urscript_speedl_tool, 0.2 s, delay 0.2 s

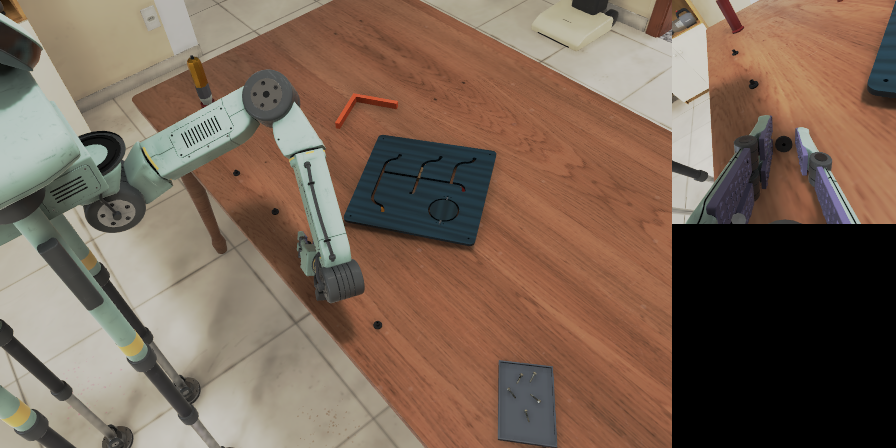R -168 990 795, -34 51 79, 93 33 19, 23. Base. Camera 1014, -8 76 65, 99 11 0

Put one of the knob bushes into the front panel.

speedl(in_tool([0.000, 0.000, 0.000, 0.00, 0.00, 0.00]), a=5)
rq_move(255)
set_base([0.000, 0.000, 0.00])
